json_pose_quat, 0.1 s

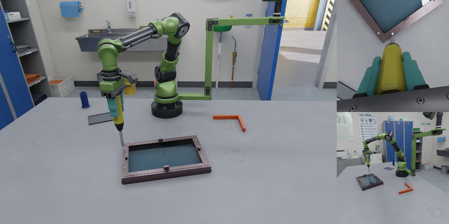R 400 -119 202, 1 0 -100, 99 -14 1, 34. Camera 1145 189 581, -88 -14 -45, -14 99 -4
{"arm": {"position": [0.400, -0.119, 0.202], "rotation": [0.002, 0.753, 0.657, 0.003], "gripper": 0.034}}

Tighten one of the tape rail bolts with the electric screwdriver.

{"arm": {"position": [0.400, -0.119, 0.203], "gripper": 0.001}}
